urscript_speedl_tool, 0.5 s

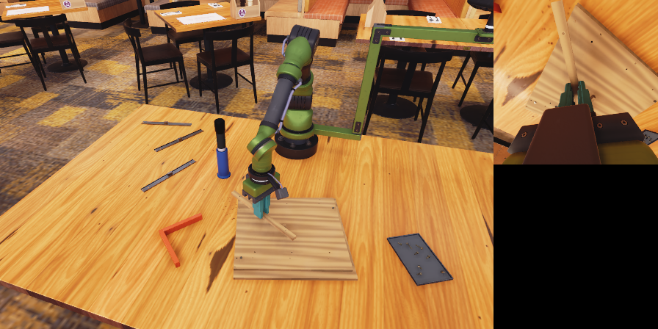R 26 652 642, 0 100 0, 74 0 68, 13. Camera 720, -1 60 80, 100 2 0

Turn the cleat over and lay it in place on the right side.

speedl(in_tool([0.029, -0.096, 0.016, 0.00, 0.01, 1.08]), a=5)
rq_move(255)
